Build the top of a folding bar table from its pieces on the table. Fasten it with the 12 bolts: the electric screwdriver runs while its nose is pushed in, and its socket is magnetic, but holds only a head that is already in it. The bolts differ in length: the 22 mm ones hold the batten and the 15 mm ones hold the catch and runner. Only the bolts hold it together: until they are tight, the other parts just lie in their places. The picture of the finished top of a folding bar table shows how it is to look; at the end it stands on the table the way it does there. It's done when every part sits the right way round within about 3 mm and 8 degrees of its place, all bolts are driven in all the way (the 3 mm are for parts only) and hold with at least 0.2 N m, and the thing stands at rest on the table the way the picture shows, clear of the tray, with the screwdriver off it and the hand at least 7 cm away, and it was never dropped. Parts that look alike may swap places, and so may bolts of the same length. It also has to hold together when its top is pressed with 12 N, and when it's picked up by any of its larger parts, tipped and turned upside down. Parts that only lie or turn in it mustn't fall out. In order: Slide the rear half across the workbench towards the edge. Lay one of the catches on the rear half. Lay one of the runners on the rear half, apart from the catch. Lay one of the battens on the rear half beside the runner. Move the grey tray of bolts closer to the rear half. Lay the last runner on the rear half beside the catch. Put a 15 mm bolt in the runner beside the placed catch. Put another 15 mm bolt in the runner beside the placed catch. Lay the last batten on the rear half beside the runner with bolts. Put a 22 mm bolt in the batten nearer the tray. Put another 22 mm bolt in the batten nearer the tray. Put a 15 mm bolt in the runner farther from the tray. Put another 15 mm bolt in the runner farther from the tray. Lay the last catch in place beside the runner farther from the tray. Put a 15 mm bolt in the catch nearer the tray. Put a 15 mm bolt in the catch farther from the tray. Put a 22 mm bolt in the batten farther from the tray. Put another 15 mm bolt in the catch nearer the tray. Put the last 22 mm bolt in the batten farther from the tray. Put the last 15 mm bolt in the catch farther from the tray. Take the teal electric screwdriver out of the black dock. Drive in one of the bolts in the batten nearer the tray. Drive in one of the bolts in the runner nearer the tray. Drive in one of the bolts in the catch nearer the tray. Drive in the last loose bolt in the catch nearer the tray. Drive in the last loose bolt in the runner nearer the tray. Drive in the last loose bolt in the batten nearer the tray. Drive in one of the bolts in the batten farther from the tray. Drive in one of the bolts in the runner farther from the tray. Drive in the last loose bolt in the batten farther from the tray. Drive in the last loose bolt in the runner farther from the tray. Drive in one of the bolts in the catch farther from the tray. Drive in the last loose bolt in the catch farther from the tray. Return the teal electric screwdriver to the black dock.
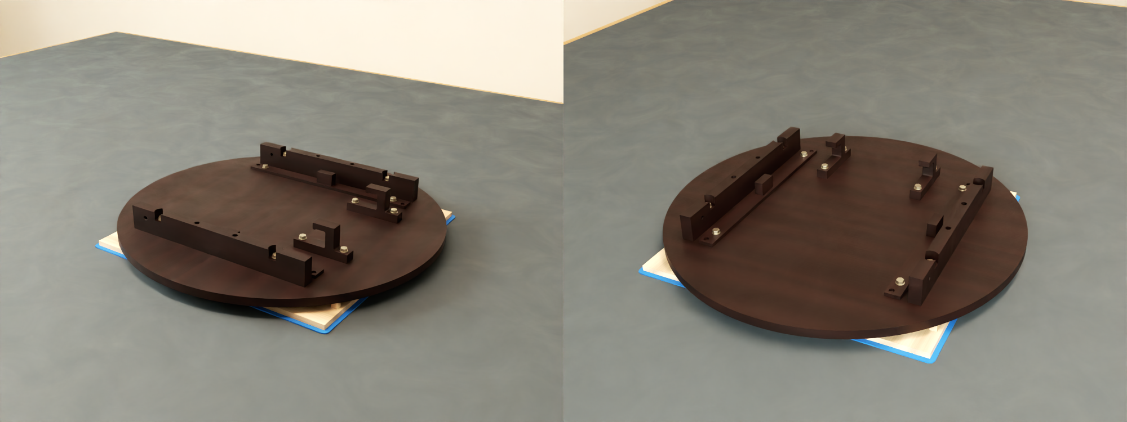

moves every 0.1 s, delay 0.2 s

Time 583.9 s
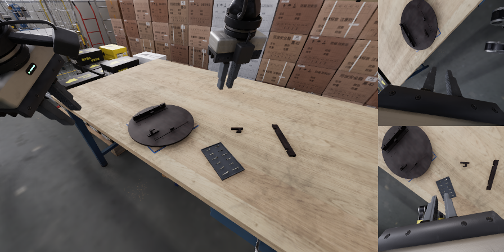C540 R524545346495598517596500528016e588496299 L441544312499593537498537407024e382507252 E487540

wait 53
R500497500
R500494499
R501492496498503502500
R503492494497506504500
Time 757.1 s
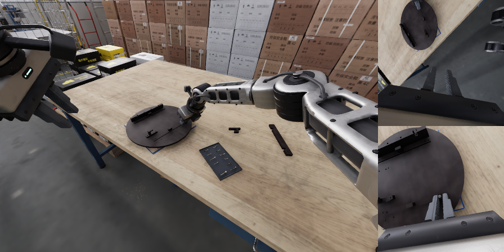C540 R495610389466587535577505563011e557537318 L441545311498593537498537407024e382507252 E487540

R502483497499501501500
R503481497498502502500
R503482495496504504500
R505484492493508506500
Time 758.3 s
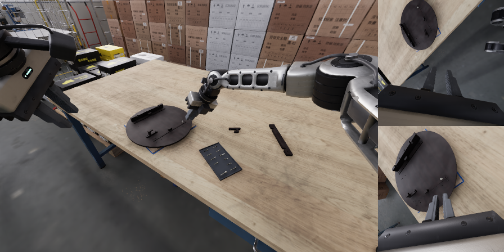C540 R502596376454587518587540528011e575529315 L441545311498593537498537407024e382507252 E487540

R510499484486511506500
R509500483486511506500
R508501483486510505500
R509500483486510505500
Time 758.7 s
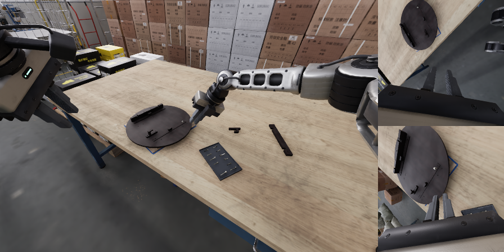C540 R506596369449585509586551504011e581529313 L441545311498593537498537407024e382507252 E487540

R509500484485510504500
R509500483485510504500
R508501484485510504500
R509501484485510503500
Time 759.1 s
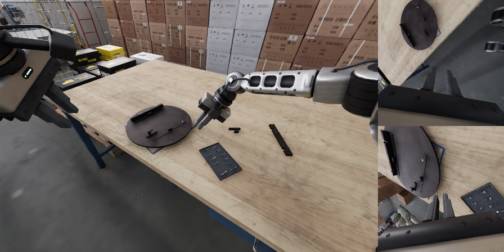C540 R510595362443582499581555480011e587531310 L441545311498593537498537407024e382507252 E487540

R509500484485510502500e509498495
R510500484485510502500
R510500484484509502500
R510501483484509502500
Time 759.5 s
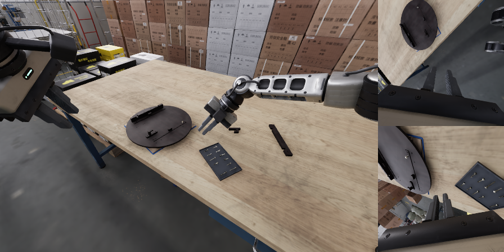C540 R514596355439579490573551455011e592531308 L441546311498593538498538407024e382507252 E487540

R510500483484509502500
R509501483484508501500
R509502483484508500500
R509502483484508500500
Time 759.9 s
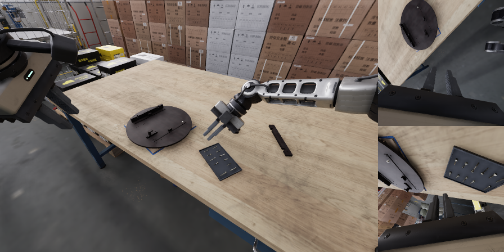C540 R518597347435573480565540435011e596533305 L441546311498593537498537407024e382507252 E487540

R509503483483508500500
R509503483483508499500
R509505484484508499500
R510507485484507499500
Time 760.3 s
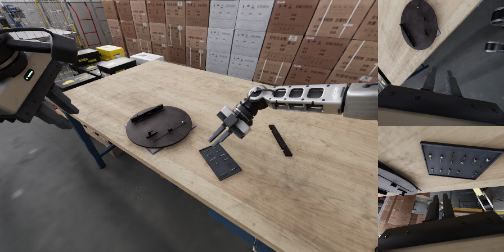C540 R522598340432567471556521420011e599534302 L441546311498593537498537407024e382507252 E487540

R508510488485506498500
R505512493488504498500
R502511495493502499500
R501508498497501500500
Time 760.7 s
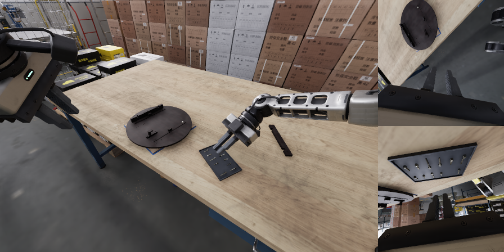C540 R525602335430562463548502412011e600536301 L441546311498593537498537407024e382507252 E487540

R500505499
hold
R500500500
hold
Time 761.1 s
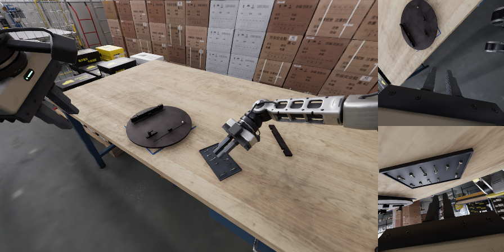C540 R525604334430561462547500412011e600538302 L441546311498593537498537407024e382507252 E487540

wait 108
R500503500500501500500
R501506500500502500500
R501511500500503500500
R501515500500504500500
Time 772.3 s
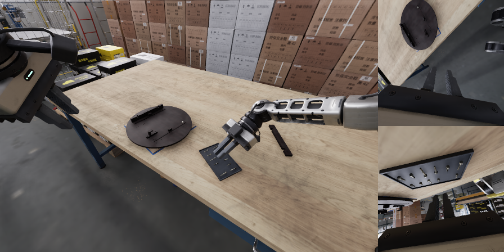C540 R525605334430561463546500411011e600538301 L441546311498593537498537407024e382507252 E487540

R501516500500504500500
R501515500500503500500
R501512500
R501508500
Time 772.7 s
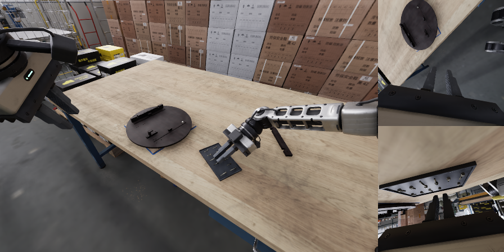C540 R526612334428561467542500409011e600541301 L441546311498593537498537407024e382507252 E487540

R500505500
R500504500
hold
hold
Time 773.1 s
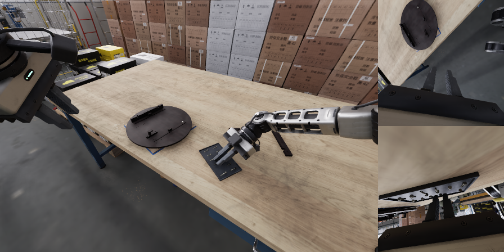C540 R526614334428561467541500409011e600543301 L441546311498593537498537407024e382507252 E487540

R500500499500500500489
hold
hold
hold
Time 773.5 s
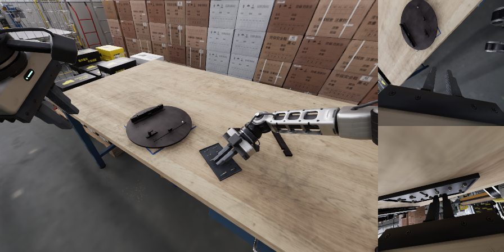C540 R526615334428560467541500409006e600543301 L441546311498593537498537407024e382507252 E487540

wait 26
R500497500
R499493500501500500500e502493500
R498488501504499501500
R497484502506497501500
R495483503510494502500
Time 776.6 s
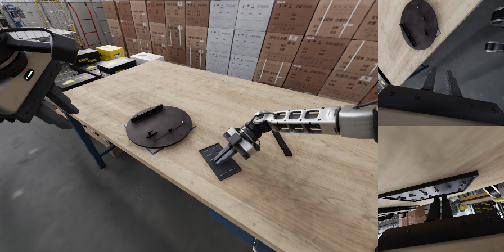C540 R526612334428561468542501409006e601540301 L441545311498593537498537407024e382507252 E487540

R492484504514493502500
R489487505515492502500
R488489505515491502500
R487490506516491502500
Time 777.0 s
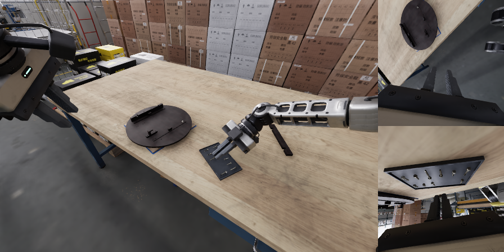C540 R523605335429564472549517414006e602536300 L441545311498593537498537407024e382507252 E487540

R486492507516491501500
R485494507516491501500
R485494508516491501500
R485495508515491500500
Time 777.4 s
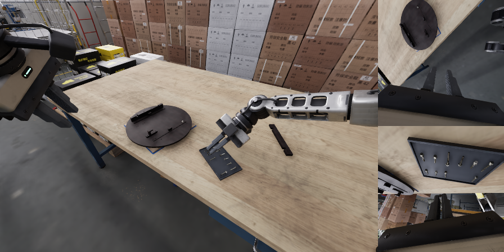C540 R517601338431569478560537429006e600534302 L441545311498593537498537407024e382507252 E487540

R484496507515491500500
R484497507515490500500
R484497508515490500500
R484497508515490499500
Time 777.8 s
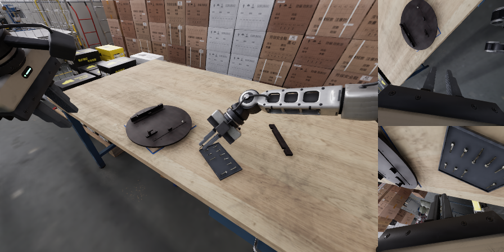C540 R510599341433573485568551448006e596533304 L441545311498593537498537407024e382507252 E487540

R484497507515490499500
R484496506515490499500e488492507
R484496505514489499500
R484497505514489498500
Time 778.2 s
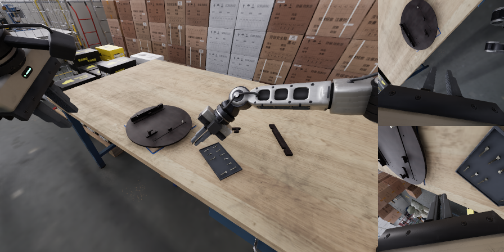C540 R503598344436577492575559472006e592531308 L441545311498593537498537407024e382507252 E487540

R484498507514489497500
R484498507514489497500
R484498508514489498500
R484499509514489497500
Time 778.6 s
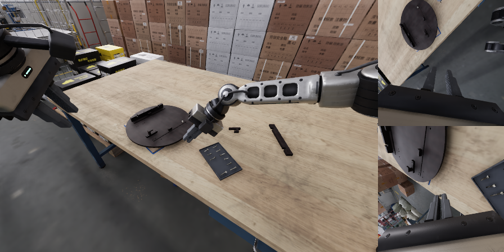C540 R496596347440580498580560498006e585529311 L441545311498593537498537407024e382507252 E487540

R484499509514489497500
R483499509514489496500
R483499508513489496500
R483499508513488496500
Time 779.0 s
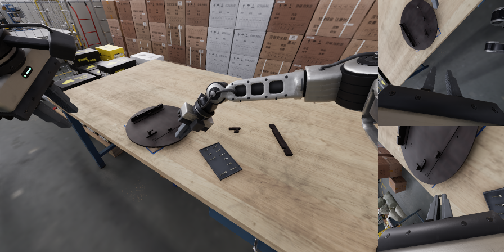C540 R489596351444582505581554524006e578527314 L441545311498593537498537407024e382507252 E487540

R483500507513488496500
R484501507513488495500
R484503507513488495500
R485503508512488495500
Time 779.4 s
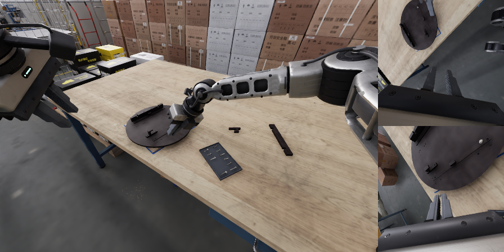C540 R482596354448584512578541548006e570526316 L441545311498593537498537407024e382507252 E487540

R485502507512488494500
R485503507512488494500
R486505507512488494500
R487509507511488494500
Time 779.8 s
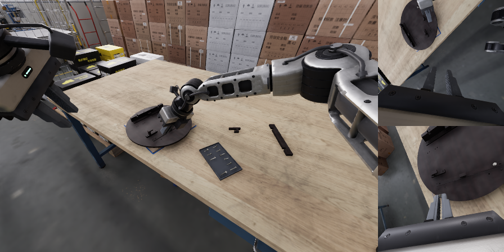C540 R475597358452586518570524568006e561525317 L441545311498593537498537407024e382507252 E487540

R488512506510489494500
R491515504508492495500
R494516502506495497500
R497513501503497499500
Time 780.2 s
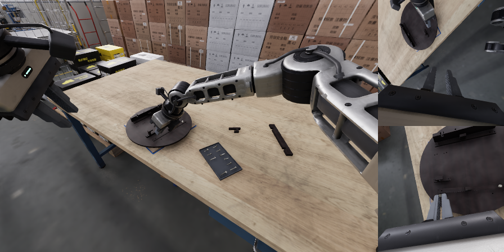C540 R470601360457587524558507581006e553527318 L441545311498593537498537407024e382507252 E487540

R500509501
R500504501
hold
hold
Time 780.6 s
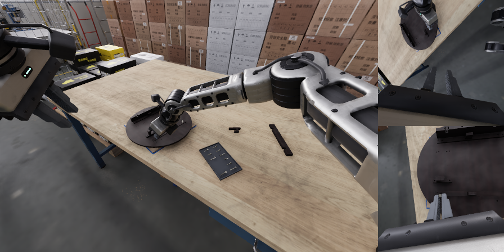C540 R469606361458587526555502583006e552529318 L441545311498593537498537407024e382507252 E487540

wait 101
R499500501
R498501502
R496502503
R496503503
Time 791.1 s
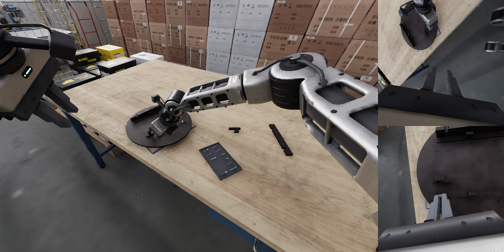C540 R468606361457587526555503583006e551530318 L441545311498593537498537407024e382507252 E487540

R498503501
hold
hold
hold
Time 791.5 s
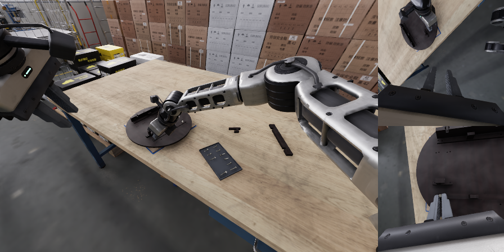C540 R467607362458587526555503583006e550531318 L441545311498593537498537407024e382507252 E487540

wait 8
R499500500
R499501500
hold
R500502500
R500503499
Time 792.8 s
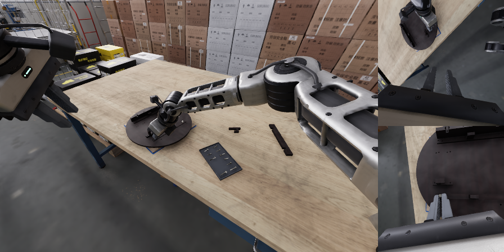C540 R467607362458587526555503583006e550531318 L441545311498593537498537407024e382507252 E487540

R500503499
hold
hold
hold
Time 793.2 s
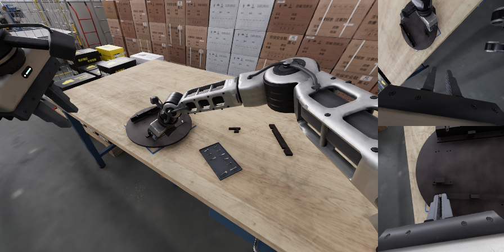C540 R467608362458587526555502583006e550532318 L441545311498593537498537407024e382507252 E487540

hold
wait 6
R500501500
hold
R500501499
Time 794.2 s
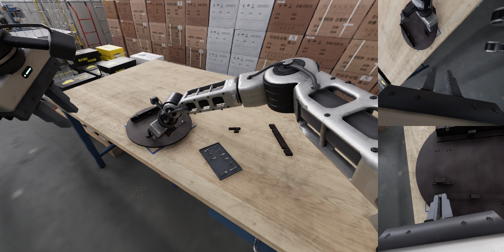C540 R467608362458587526555503583006e549532318 L441545311498593537498537407024e382507252 E487540

R500501499
hold
hold
hold
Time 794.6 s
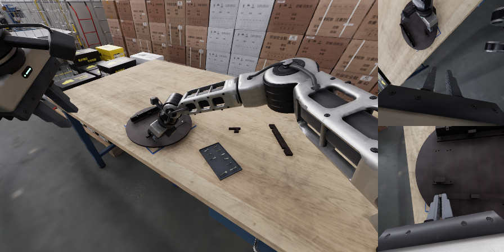C540 R467609362458587526555502583006e549532318 L441545311498593537498537407024e382507252 E487540

hold
hold
hold
hold
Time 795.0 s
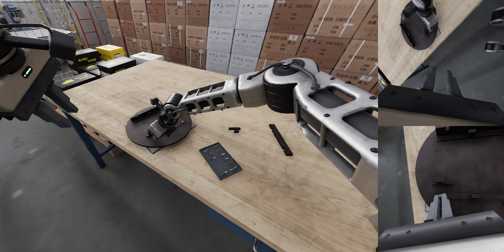C540 R467609362458587526556502583006e549532318 L441545311498593537498537407024e382507252 E487540

hold
hold
hold
R500501500
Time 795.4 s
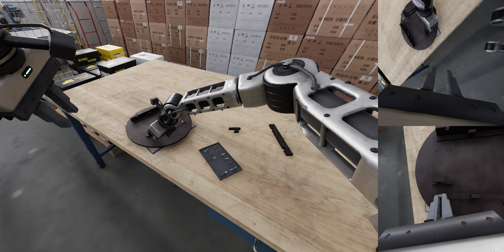C540 R467609362458587526556502583006e549532318 L441545311498593537498537407024e382507252 E487540

hold
R500501500
hold
hold
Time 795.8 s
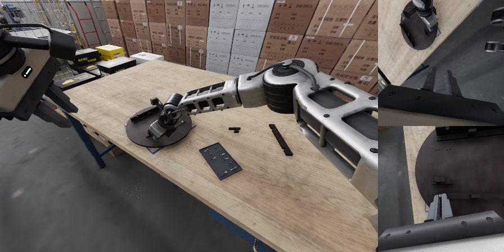C540 R467609362458587526556503583006e549532318 L441545311498593537498537407024e382507252 E487540

hold
hold
hold
hold
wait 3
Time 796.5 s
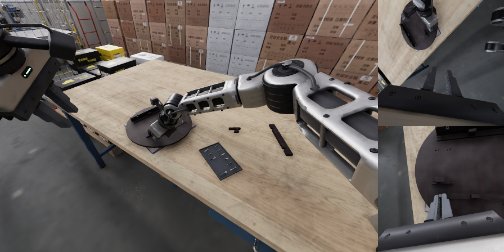C540 R467609362458587526555503583006e549532318 L441545311498593537498537407024e382507252 E487540

R500500500500500499514
R500500500500500499505
hold
R500500500
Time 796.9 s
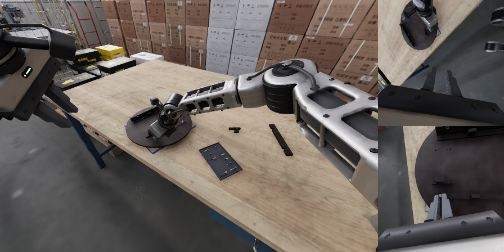C540 R467609362458587526555502583014e549532318 L441545311498593537498537407024e382507252 E487540

hold
hold
hold
hold
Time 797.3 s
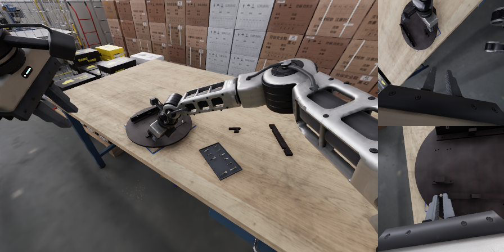C540 R467609362458587526555502583011e549532318 L441545311498593537498537407024e382507252 E487540

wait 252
R500499500
R500497499
R501494499
R502490500
R503485500e505488500
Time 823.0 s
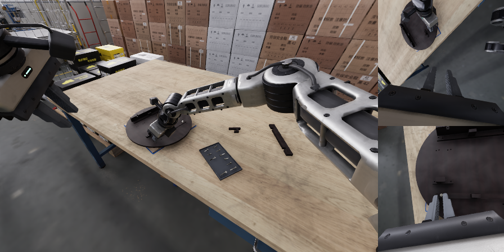C540 R467608361458587526555502583011e550531318 L441545311498593537498537407024e382507252 E487540

R506482499499500500500
R513482500498502500500
R522484500497505499500
R530484500495507499526
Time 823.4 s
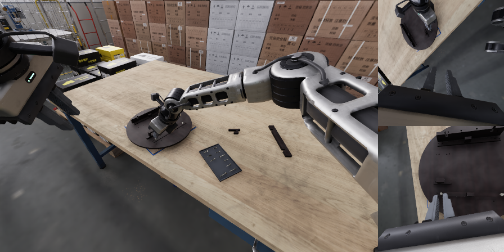C540 R470603361459588525556503583011e553528318 L441547311498593538498538407024e382508252 E487540

R539489499493508498500
R547494499493509498500
R551498498493510497500
R552500498493511497500e534492490
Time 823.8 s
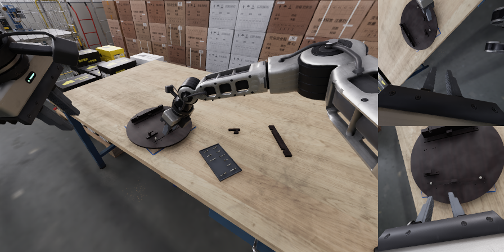C540 R487598361463590522566508575037e566523316 L441547311498593537498537407024e382508252 E487540

R552500498493511497500
R552500498493511497500
R553498497493511497500
R554499496493511496500
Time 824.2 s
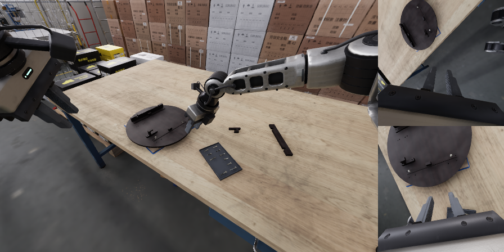C540 R509596360470594518578513562037e582519311 L441545311499593537498537407024e382507252 E487540

R554501498494511496500e528497484
R553503499494511497500
R552502500494511497500
R552502501494511496500e524509485
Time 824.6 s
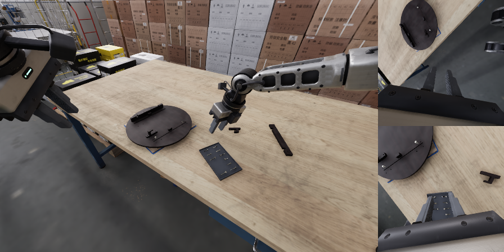C540 R533596358477596514587514547037e595518304 L441545311499593537498537407024e382507252 E487540

R552503500495511495500
R552505498495512495500
R551503497495512496500
R550502498496511496500e517508484
